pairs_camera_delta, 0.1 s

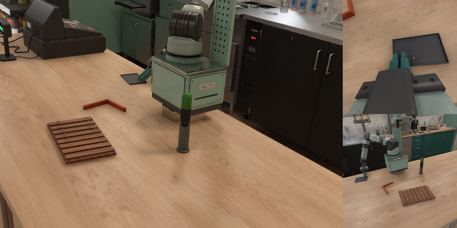R -150 -188 2118, -73 68 -10, -47 -39 79, 10. Camera 736, 6 -91 -41

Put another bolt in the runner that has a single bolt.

position x=-1 y=+2 z=+0 rotation rx=+0.0 ry=+0.1 rz=-0.1
